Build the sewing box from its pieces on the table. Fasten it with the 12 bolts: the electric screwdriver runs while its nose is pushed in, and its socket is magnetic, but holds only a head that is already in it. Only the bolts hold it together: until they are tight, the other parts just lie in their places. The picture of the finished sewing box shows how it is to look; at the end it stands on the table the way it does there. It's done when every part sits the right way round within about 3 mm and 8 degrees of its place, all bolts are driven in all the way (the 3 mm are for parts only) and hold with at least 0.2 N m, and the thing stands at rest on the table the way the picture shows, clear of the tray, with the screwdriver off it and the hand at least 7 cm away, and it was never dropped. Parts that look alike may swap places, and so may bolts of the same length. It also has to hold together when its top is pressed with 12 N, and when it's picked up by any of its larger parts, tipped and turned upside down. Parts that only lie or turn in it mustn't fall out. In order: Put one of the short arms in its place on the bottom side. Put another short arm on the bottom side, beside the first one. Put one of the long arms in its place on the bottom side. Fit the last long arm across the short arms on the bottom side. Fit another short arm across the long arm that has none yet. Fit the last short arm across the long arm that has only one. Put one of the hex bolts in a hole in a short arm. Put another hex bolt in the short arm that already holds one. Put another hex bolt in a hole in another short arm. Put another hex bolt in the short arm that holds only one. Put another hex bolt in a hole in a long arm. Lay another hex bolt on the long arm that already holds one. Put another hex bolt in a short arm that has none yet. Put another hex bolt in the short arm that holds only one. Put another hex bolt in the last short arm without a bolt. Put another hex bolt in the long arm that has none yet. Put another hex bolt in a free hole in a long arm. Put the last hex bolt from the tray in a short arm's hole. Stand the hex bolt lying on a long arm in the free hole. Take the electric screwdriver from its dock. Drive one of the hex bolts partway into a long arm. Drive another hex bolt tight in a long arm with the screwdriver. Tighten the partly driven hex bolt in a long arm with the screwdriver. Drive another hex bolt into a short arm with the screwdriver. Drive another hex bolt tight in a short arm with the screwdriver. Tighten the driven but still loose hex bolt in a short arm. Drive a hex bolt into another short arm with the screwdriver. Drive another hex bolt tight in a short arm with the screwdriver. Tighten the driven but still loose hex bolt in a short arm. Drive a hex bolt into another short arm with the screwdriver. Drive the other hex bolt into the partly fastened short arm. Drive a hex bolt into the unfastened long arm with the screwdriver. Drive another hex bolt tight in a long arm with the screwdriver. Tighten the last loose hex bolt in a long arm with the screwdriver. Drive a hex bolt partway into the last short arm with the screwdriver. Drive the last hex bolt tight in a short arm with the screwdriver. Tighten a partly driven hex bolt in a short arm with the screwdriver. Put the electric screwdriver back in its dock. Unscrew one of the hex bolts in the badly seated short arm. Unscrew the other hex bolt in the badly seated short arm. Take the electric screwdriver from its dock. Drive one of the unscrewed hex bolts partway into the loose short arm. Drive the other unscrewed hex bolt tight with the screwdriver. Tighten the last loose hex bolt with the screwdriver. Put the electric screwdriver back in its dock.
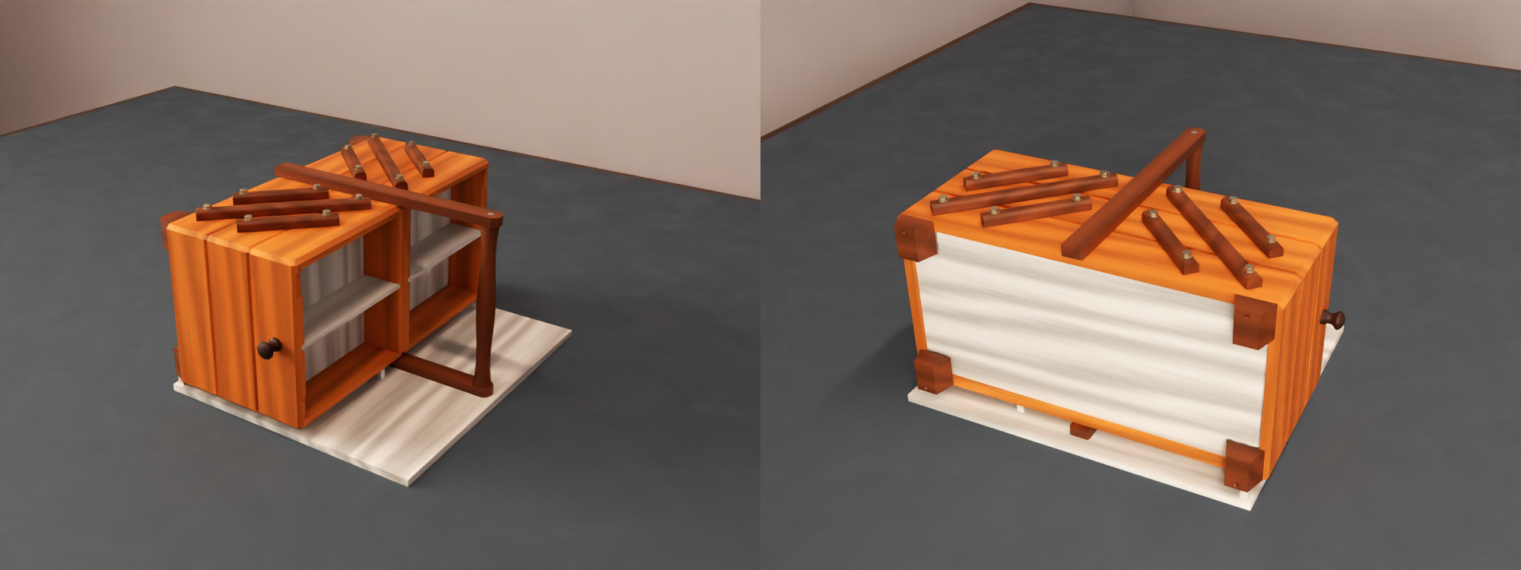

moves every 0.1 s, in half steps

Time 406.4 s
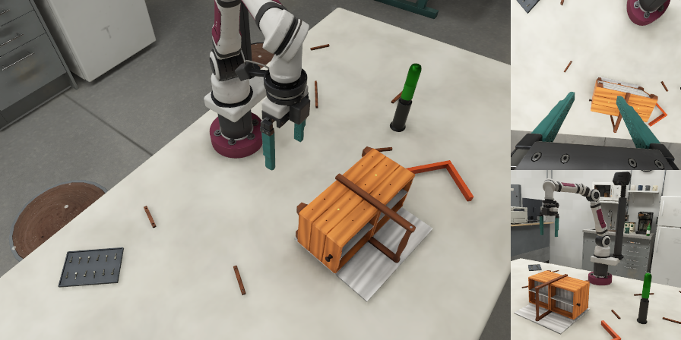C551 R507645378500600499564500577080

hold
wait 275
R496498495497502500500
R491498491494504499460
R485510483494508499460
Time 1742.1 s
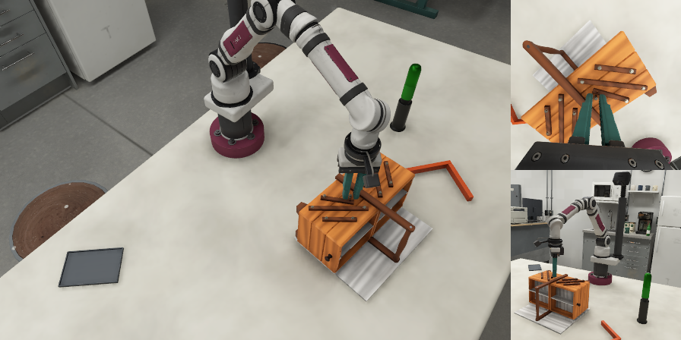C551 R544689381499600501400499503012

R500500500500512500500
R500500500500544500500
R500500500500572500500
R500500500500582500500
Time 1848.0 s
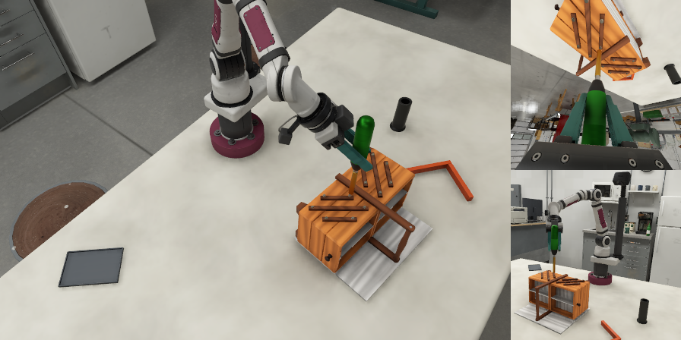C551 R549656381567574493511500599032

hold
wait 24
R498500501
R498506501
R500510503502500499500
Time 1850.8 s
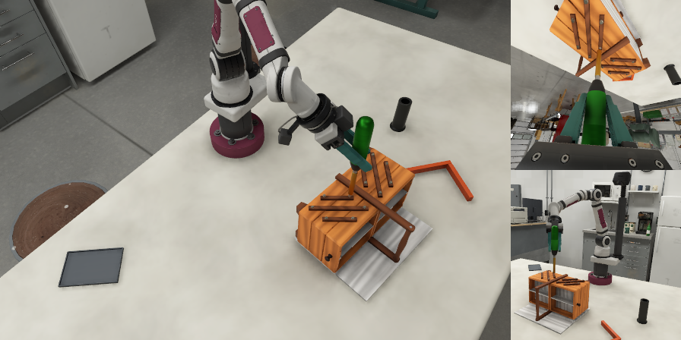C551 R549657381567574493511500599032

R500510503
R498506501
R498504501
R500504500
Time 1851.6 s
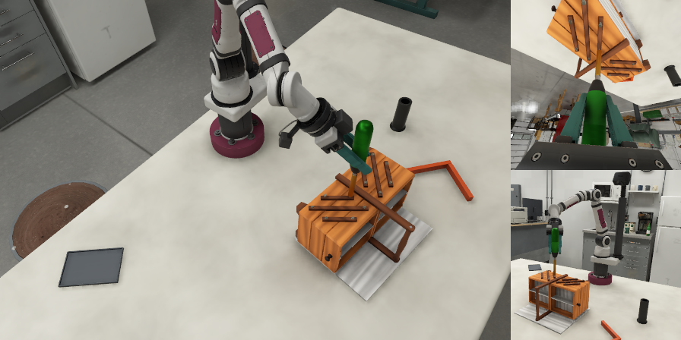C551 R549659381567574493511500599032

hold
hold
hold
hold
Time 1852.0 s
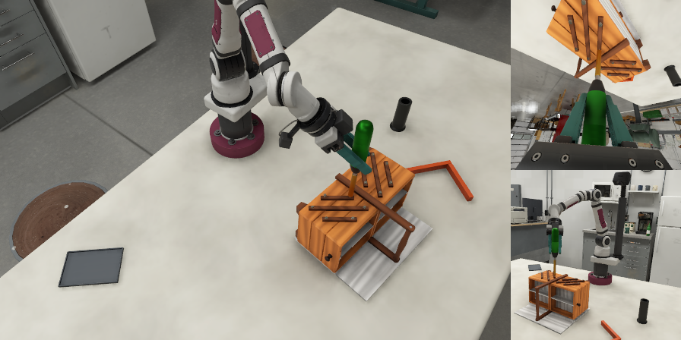C551 R549659381567574493511500599032

hold
hold
hold
hold
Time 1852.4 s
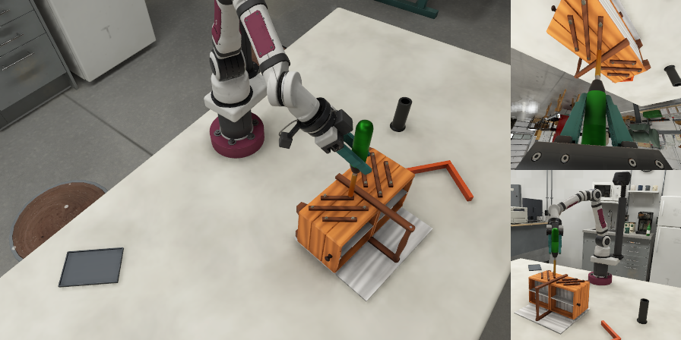C551 R549659381567574493511500599032

hold
hold
hold
hold
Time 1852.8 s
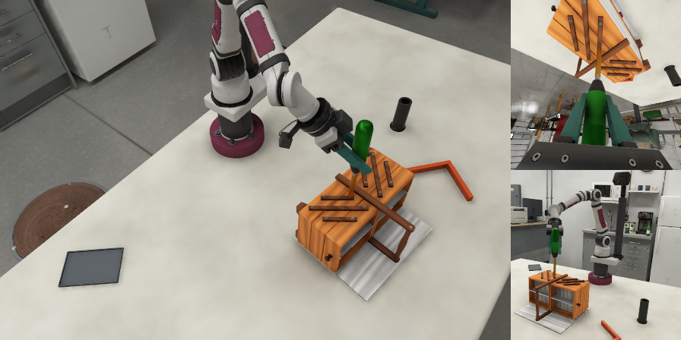C551 R549659381567574493511500599032

R500504500
hold
R500504500
R500506500
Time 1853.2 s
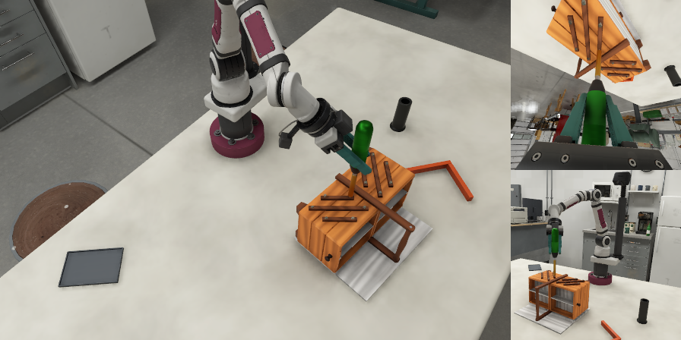C551 R549660381567574493511500599032

hold
R500506500
hold
hold
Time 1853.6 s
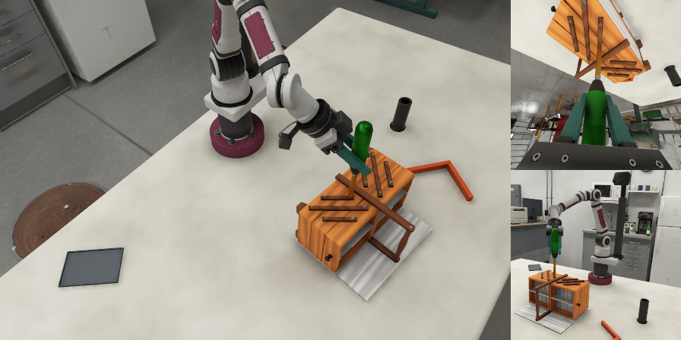C551 R549660381567574493511500599032

hold
hold
hold
hold
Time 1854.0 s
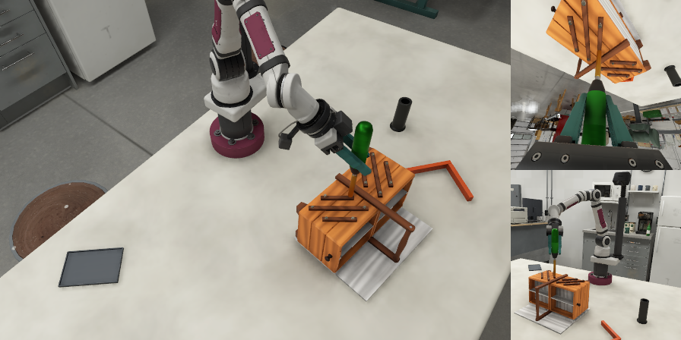C551 R549660381567574493511500599032

hold
hold
hold
hold
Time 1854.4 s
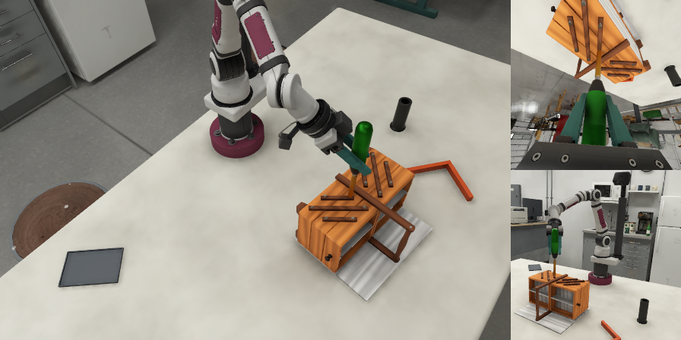C551 R549660381567574493511500599032

R501506502
hold
hold
R500504500
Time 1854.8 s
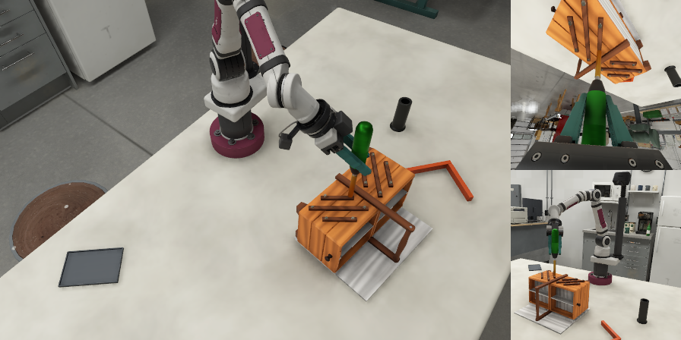C551 R549660381567574493511500599032

hold
hold
hold
hold
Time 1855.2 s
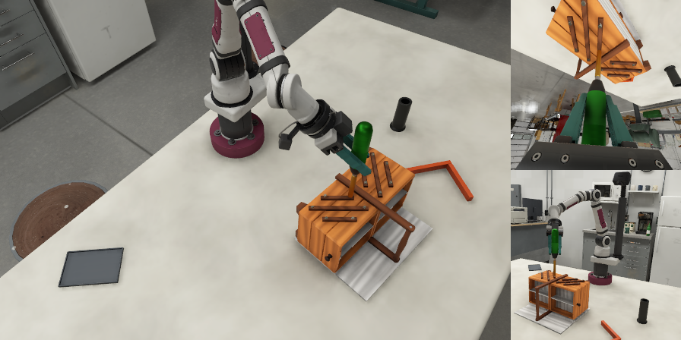C551 R549660381567574493511500599032

hold
hold
hold
hold
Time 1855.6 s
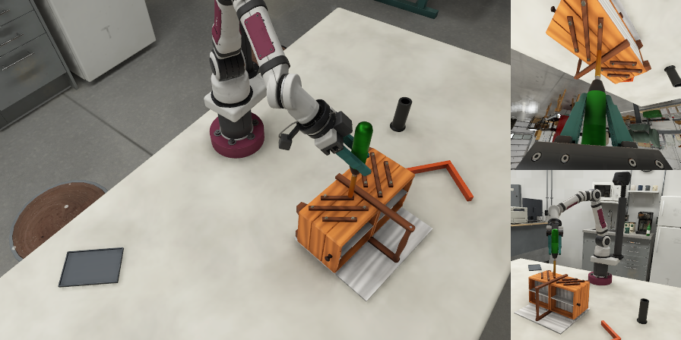C551 R549660381567574493511500599032

hold
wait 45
R500502500
R500496500
R500492500
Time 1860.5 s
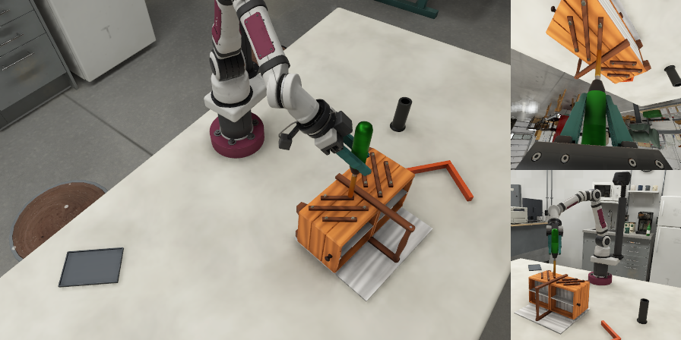C551 R549660381567574493511500599032

R500490500
R499486498
R499486498
R496486501
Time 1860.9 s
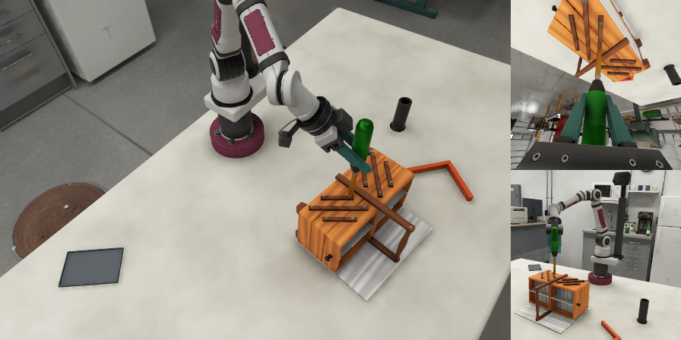C551 R549658381567574493511499599032

R481490504500504500500
R462492505500508500500
R449494505498510501500
R444496501500512503500
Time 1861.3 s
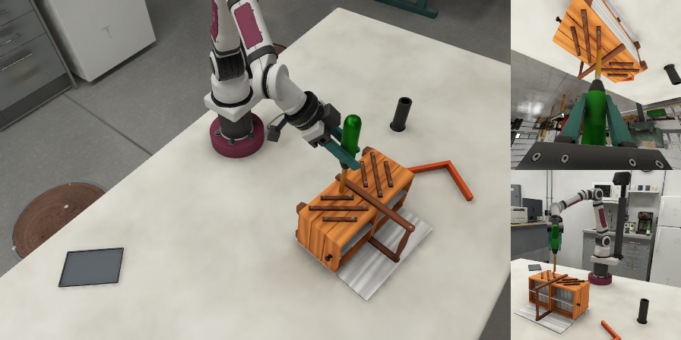C551 R543656382567574490515500599032

R453500500501510502500
R467502499501506502500
R484500499
hold
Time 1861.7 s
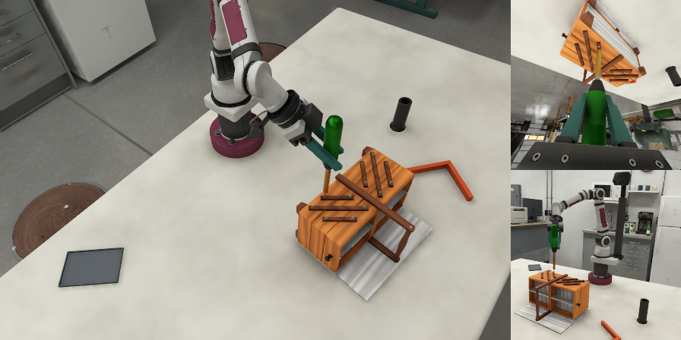C551 R535656382566574486521500598032

hold
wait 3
R498498501
hold
hold
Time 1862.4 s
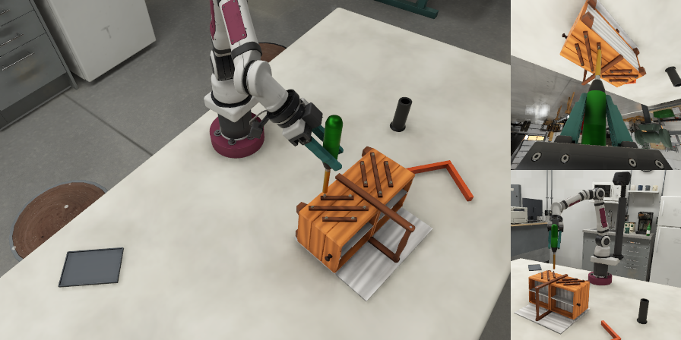C551 R534656382565574486521500598032

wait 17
R500500500
R499504498
R498506497
R498506497
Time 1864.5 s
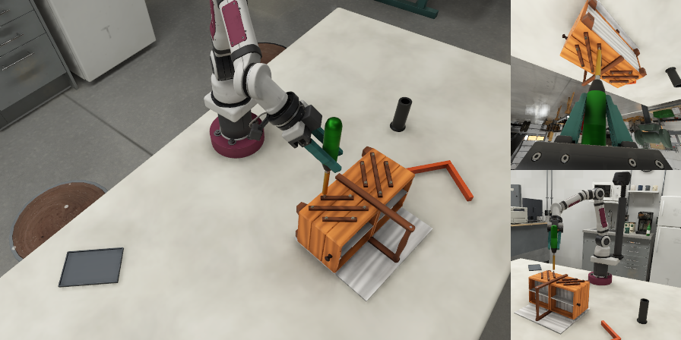C551 R534658381565574487520500598032

R502506499
R502504499
R502504499
hold
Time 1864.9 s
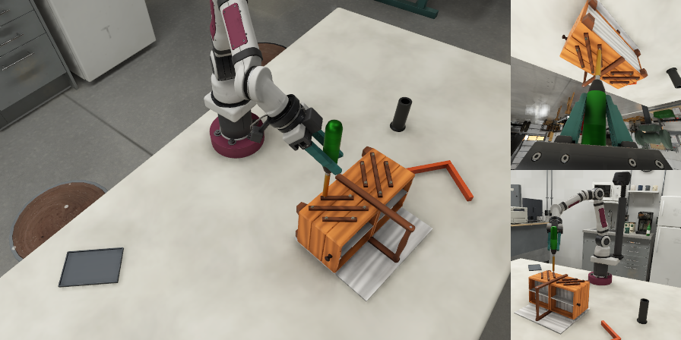C551 R535659381565574486520500598032

hold
hold
hold
hold
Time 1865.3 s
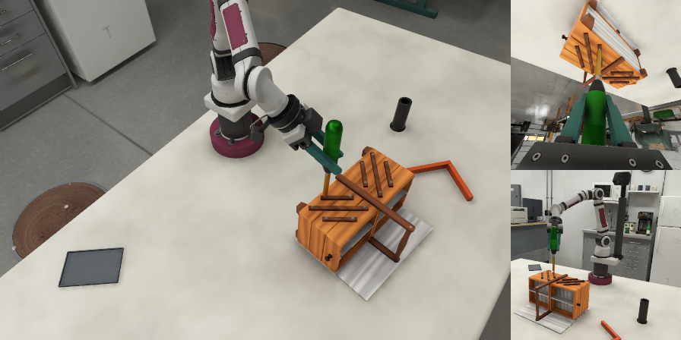C551 R535659381565574486520500598032

hold
hold
hold
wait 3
R500500500
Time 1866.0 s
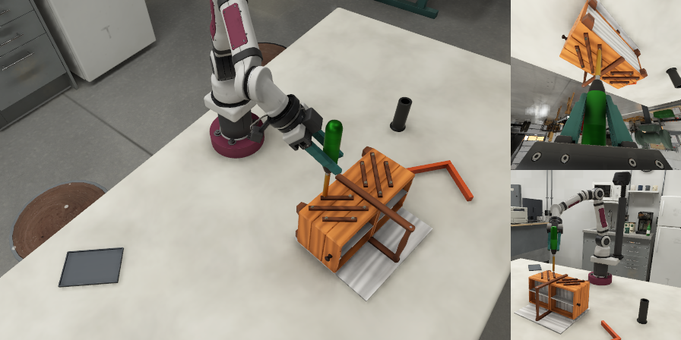C551 R535659381565574486520500598032

hold
hold
hold
hold
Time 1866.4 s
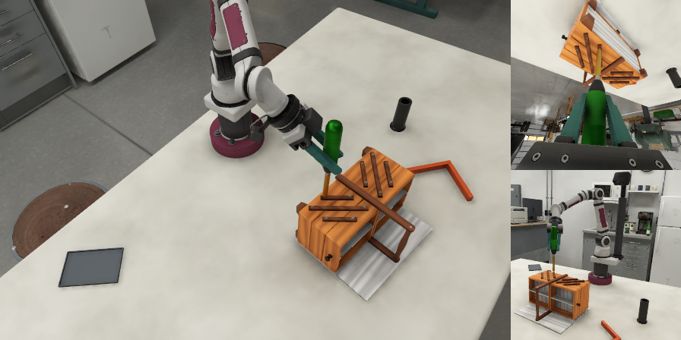C551 R535659381565574487520500598032

R500504500
R497508500
R498508501
R501508502
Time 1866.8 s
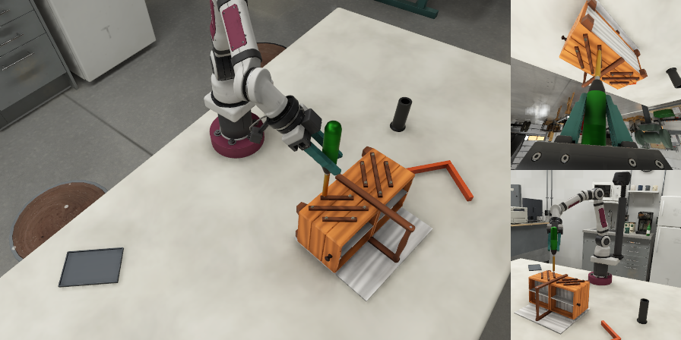C551 R534659381566574487521499598032

R501508502
hold
R500506500500500500500
hold
